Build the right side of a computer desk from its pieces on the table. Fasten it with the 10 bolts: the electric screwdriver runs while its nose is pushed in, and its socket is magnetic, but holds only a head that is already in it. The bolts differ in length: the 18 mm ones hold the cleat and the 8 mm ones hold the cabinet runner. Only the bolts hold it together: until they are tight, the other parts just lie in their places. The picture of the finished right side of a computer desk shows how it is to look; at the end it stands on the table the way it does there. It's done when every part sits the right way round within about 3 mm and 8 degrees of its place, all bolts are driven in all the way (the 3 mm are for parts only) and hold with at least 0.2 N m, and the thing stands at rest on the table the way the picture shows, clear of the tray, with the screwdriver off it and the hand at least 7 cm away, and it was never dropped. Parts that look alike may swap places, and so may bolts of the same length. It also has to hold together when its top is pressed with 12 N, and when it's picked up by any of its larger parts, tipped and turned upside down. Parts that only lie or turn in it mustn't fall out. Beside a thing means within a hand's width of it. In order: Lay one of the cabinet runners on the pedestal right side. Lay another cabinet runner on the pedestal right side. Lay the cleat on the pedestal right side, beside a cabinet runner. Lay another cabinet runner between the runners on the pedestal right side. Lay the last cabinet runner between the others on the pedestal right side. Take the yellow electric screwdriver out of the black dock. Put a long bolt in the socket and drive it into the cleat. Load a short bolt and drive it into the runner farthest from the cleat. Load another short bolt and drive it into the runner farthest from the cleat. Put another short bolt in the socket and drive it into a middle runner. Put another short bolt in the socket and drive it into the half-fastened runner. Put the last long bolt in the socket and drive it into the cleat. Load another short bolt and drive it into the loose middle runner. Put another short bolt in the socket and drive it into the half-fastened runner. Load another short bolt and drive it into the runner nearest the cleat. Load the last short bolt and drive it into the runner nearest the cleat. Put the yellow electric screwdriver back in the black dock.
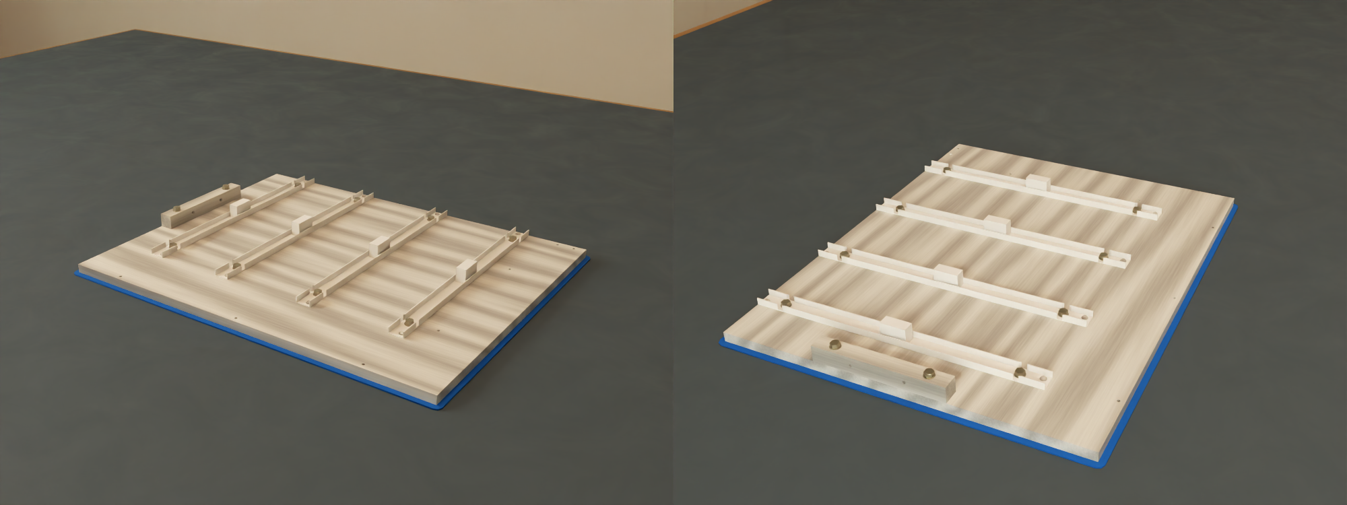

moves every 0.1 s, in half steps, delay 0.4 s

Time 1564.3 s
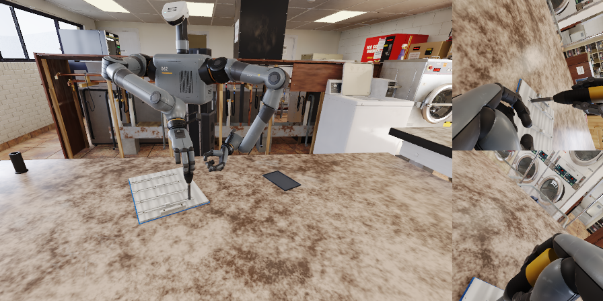C522 R467582418504600498532497405027t519527623i526571624m506569623r486542556e385505484 L479595454410496457467442574001t517466608i525441609m506456575r487460566e556512491

Ri500482495m499485494
R498510499i500482495m499485494
Ri500482495m499485494
Rt503533487i500482495m499485494
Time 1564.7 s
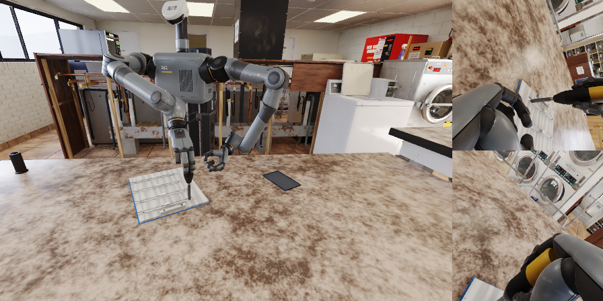C522 R467582418503600498532497405027t518527623i526571624m506569623r486542556e386503483 L479595455410496457467442574001t517466608i525441609m506456575r487460566e555512490

Ri500482495m499485494
Ri500482495m499485494
Ri500482495m499485494
Ri500482495m499485494
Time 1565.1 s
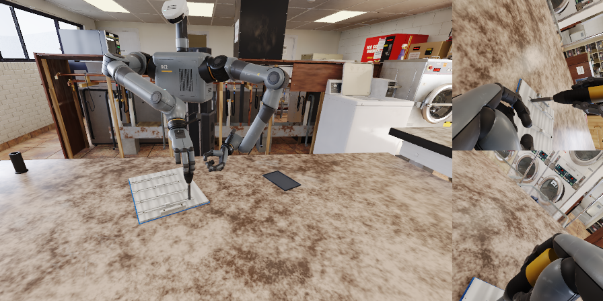C522 R467582418504600498532497405027t518527623i526571624m506569623r486542556e386502483 L479595454410496457467442574001t517466608i525441609m506456575r487460566e555512490

Ri500482495m499485494
Ri500482495m499485494
Ri500482495m499485494
Ri500482495m499485494
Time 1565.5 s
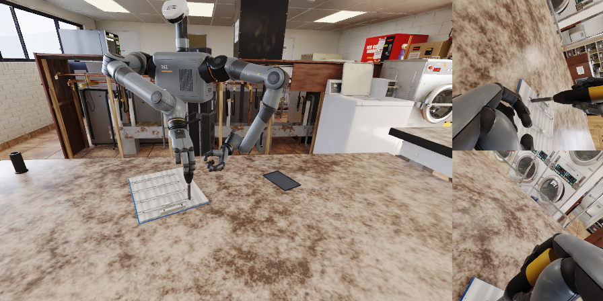C522 R467582418504600498532497405027t518527623i526571624m506569623r486542556e386502483 L479595454410496457467442574001t517466608i525441609m506456575r487460566e555511490

Rt503533487i500482495m499485494
R498504499i500482495m499485494
R500496500i500482495m499485494
R500486500i500482495m499484494
R498474499i500482495m499484494
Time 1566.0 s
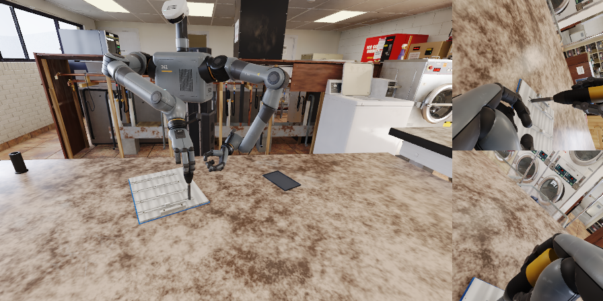C522 R467582418504600498532497405027t518527623i526571624m506569623r486542556e386502483 L479595454410496457467442574001t517466608i525441609m506456575r487460566e555511490

R498464499i500482495m499484494
R496470503i500482495m499484494
R500482504i500482495m499484494
R500490500i500482495m499484494
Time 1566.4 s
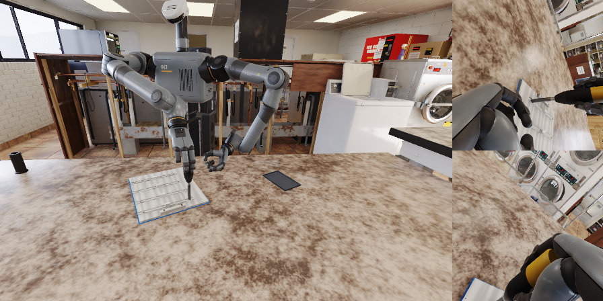C522 R468580418503600498532497405027t517527623i526571624m506570624r486542556e386501483 L479595454410496457467442574001t517466608i525441609m506456575r487460566e555511490

Ri500482495m499484494
Ri500482495m499484494
Ri500482495m499484494
Ri500482495m499484494
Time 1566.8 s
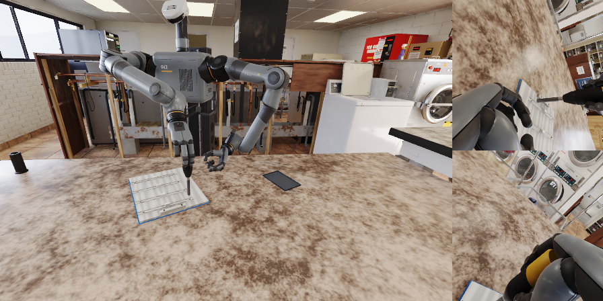C522 R467575418503600498532497405027t517527623i526571624m506570624r486542556e385498483 L479595454410496457467442574001t517466608i525441609m506456575r487460566e555511490

Ri500482495m499484494
Ri500482495m499484494
Rt505533487i500482495m499484494
Ri500482495m499484494
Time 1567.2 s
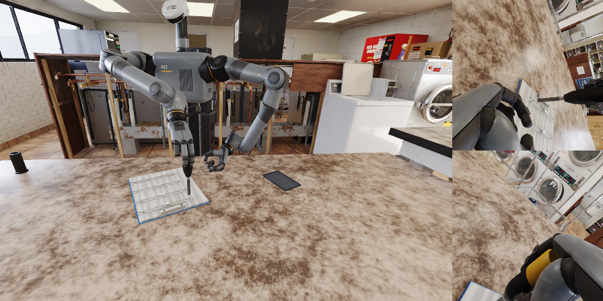C522 R467575418503600498532497405027t517527623i526571624m506570624r486542556e385498483 L479595454410496457467442574001t517466608i525441609m506456575r487460566e555511490

Ri500482495m499484494
Ri500482495m499484494
Ri500482495m499484494
Ri500482495m499484494
Ri500482495m499484494
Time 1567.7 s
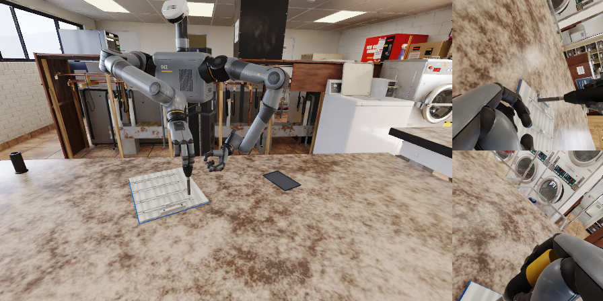C522 R467575418503600498532497405027t517527623i526571624m506570624r486542556e385498483 L479595454410496457467442574001t517466608i525441609m506456575r487460566e555511490

Ri500482495m499484494
Ri500482495m499484494
Ri500482495m499484494
Ri500482495m499484494
Ri500482495m499484494
Ri500482495m499484494
Ri500482495m499484494
Ri500482495m499484494
Ri500482495m499484494
Ri500482495m499484494
Ri500482495m499484494
Ri500482495m499484494
Ri500482495m499484494
Ri500482495m499484494
Ri500482495m499484494
Ri500482495m499484494
Ri500482495m499484494
Ri500482495m499484494
Ri500482495m499484494
Ri500482495m499484494
Ri500482495m499484494
Ri500482495m499484494
Ri500482495m499484494
Ri500482495m499484494
Ri500482495m499484494
Ri500482495m499484494
Ri500482495m499484494
Ri500482495m499484494
Ri500482495m499484494
Ri500482495m499484494
Ri500482495m499484494
Ri500482495m499484494
Ri500482495m499484494
Ri500482495m499484494
Ri500482495m499484494
Rt504533487i500482495m499484494
Ri500482495m499484494
Ri500482495m499484494
Ri500482495m499484494
Ri500482495m499484494
Ri500482495m499484494
Ri500482495m499484494
Ri500482495m499484494
Ri500482495m499484494
Ri500482495m499484494
Ri500482495m499484494
Ri500482495m499484494
Ri500482495m499484494
Ri500482495m499484494
Ri500482495m499484494
Ri500482495m499484494
Ri500482495m499484494
Ri500482495m499484494
Ri500482495m499484494
Ri500482495m499484494
Ri500482495m499484494
Ri500482495m499484494
Ri500482495m499484494
Ri500482495m499484494
Ri500482495m499484494
Ri500482495m499484494
Ri500482495m499484494
Ri500482495m499484494
Ri500482495m499484494
Ri500482495m499484494
Ri500482495m499484494
Ri500482495m499484494
Ri500482495m499484494
Ri500482495m499484494
Ri500482495m499484494
Ri500482495m499484494
Ri500482495m499484494
Ri500482495m499484494
Ri500482495m499484494
Ri500482495m499484494
Ri500482495m499484494
Ri500482495m499484494
Ri500482495m499484494
Ri500482495m499484494
Ri500482495m499484494
Ri500482495m499484494
Ri500482495m499484494
Ri500482495m499484494
Ri500482495m499484494
Ri500482495m499484494
Ri500482495m499484494
Ri500482495m499484494
Ri500482495m499484494
Ri500482495m499484494
R500492500i500482495m499484494
R502478501i500482495m499484494
R502456501i500482495m499484494
R499428497i500482495m499484494
R492412498500502500500i500482495m499484494
R471412506500508500500i500482495m499484494
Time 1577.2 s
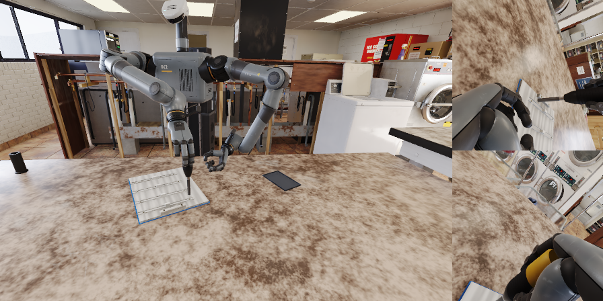C522 R467574417503600498532497405027t517527623i526571624m506570624r486542556e385498483 L479595454410496457467442574001t517466608i525441609m506456575r487460566e555511490

R447428519502516501500i500482495m499484494
R423454525500524500500i500482495m499484494
R408478529500528500500i500482495m499484494
R403496526502528501500i500482495m499484494
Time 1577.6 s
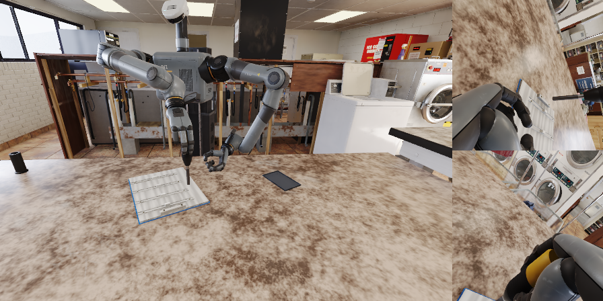C522 R466559417503600498531497405027t517527623i526571624m506570624r486542556e380489484 L479595454410496457467442574001t517466608i525441609m506456575r487460566e555511490

R404502524502530501500i500482495m499484494
R402502528502530501500i500482495m499484494
R398498531500530500500i500482495m499484494
R396496527500530500500i500482495m499484494
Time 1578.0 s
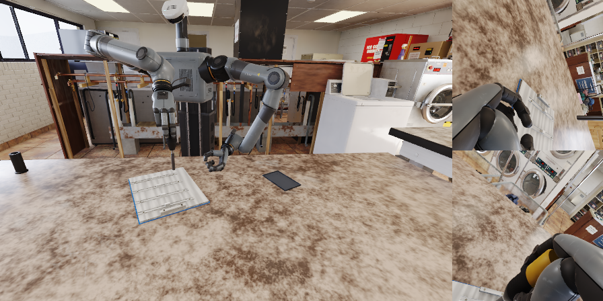C522 R449550422503600497513496401027t517527623i526571624m506569624r486542556e366480489 L479595454410496457467442574001t517466608i525441609m506456575r487460566e555511490

R397496524502530501500i500482495m499484494
R398498522502530501500i500482495m499484494
R399502524502530501500i500482495m499484494
R400502527501530503500i500482495m499484494
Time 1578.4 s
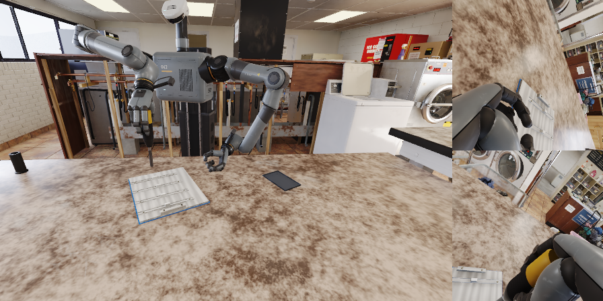C522 R427551428503600496491496401027t517527623i526571624m506569624r486542556e352476497 L479595454410496457467442574001t517466608i525441609m506456575r487460566e555511490

R401502530501530503500i500482495m499484494
R400500532500530500500i500482495m499484494
R400500532500530500500i500482495m499484494
R400500527502530501500i500482495m499484494e466494552
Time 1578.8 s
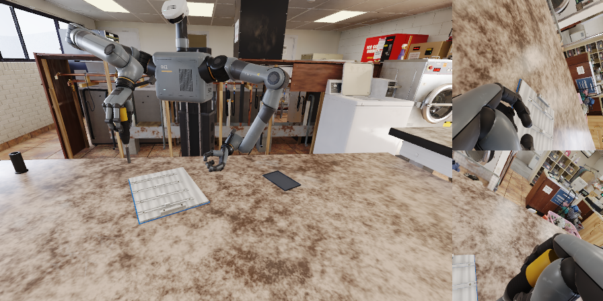C522 R408550432502600496471497404027t517527623i526571624m506569624r486542556e343475505 L479595454410496457467442574001t517466608i525441609m506456575r487460566e555511490

R399500524502530501500i500482495m499484494
R405496527500530500500i500482495m499484494
R406494530499530502500i500482495m499484494
R404494529501530503500i500482495m499484494
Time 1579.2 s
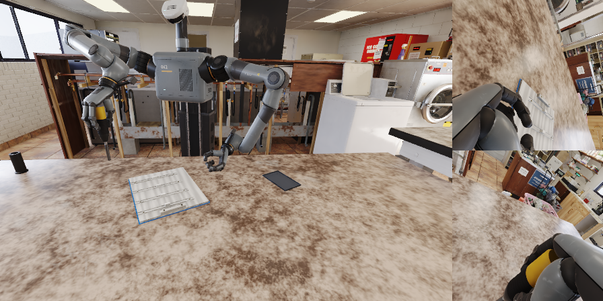C522 R383551439501600495448497415027t517527623i526571624m506569624r486542556e331474519 L479595454410496457467442574001t517466608i525441609m506456575r487460566e555511490

R403496526502530501500i500482495m499484494
R401494525500530500500i500482495m499484494
R400492523500530500500i500482495m499484494e487498545
R400494523501530503500i500482495m499484494
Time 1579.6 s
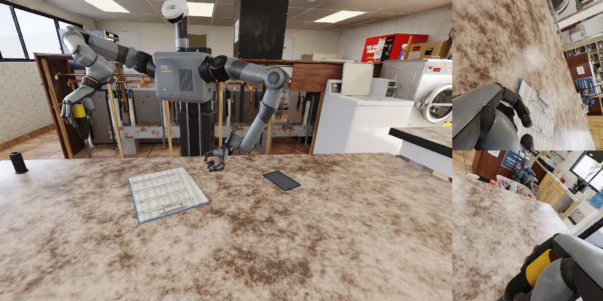C522 R364551444500600495432496427027t517527623i526571624m506569624r486542556e326474528 L479595454410496457467442574001t517466608i525441609m506456575r487460566e555511490

R403496522499528502500i500482495m499484494
R402498523500528500500i500482495m499484494
R399496524500530500500i500482495m499484494
R403494526499530502500i500482495m499484494
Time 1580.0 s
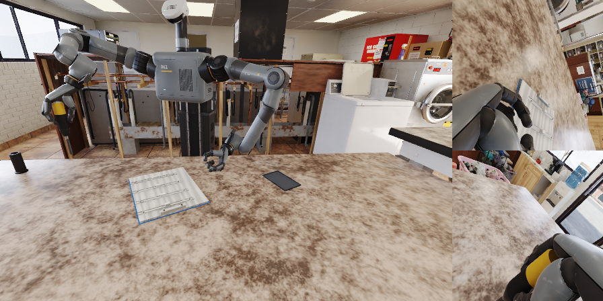C522 R339550450499600496415497447027t517527623i526571624m506569624r486542556e321475541 L479595454410496457467442574001t517466608i525441609m506456575r487460566e555511490

R405494527499530502500i500482495m499484494
R404496524502530501500i500482495m499484494
R402496523502530501500i500482495m499484494
R402500523499528502500i500482495m499484494
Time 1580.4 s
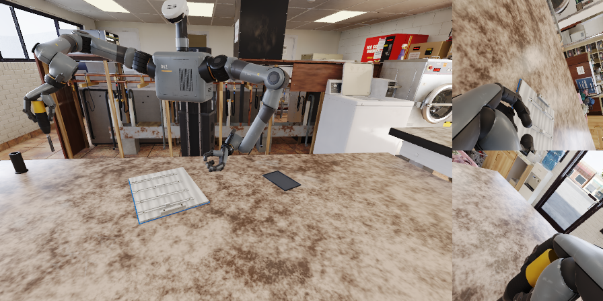C522 R320550454498600496407497464027t517527623i526571624m506569624r486542556e320476547 L479595454410496457467442574001t517466608i525441609m506456575r487460566e555511490

R404500524499528502500i500482495m499484494e502502496
R403500526500530500500i500482495m499484494
R404498524499528502500i500482495m499484494
R413506522499526502500i500482495m499484494
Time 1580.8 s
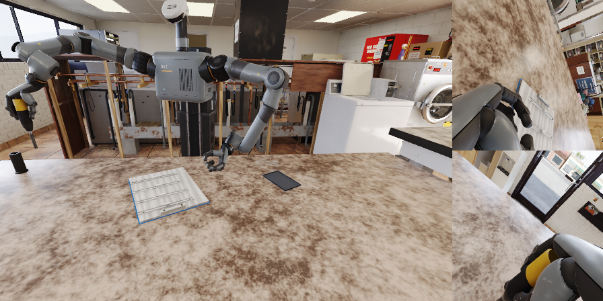C522 R295550460497600498401497490027t517527623i526571624m506569624r486542556e319478550 L479595454410496457467442574001t517466608i525441609m506456575r487460566e555511490

R431512518499522502500i500482495m499484494
R463520508499512502500i500482495m499484494
R488520503i500482495m499484494
R500510500i500482495m499484494
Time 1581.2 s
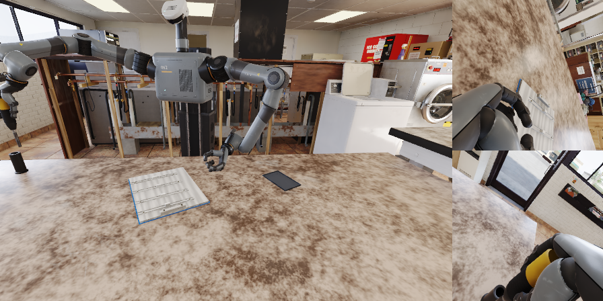C522 R274551465496600498401497511027t517527623i526571624m506569624r486542556e319480547 L479595454410496457467442574001t517466608i525441609m506456575r487460566e555511490

Ri500482495m499484494
Ri500482495m499484494
Ri500482495m499484494
Ri500482495m499484494
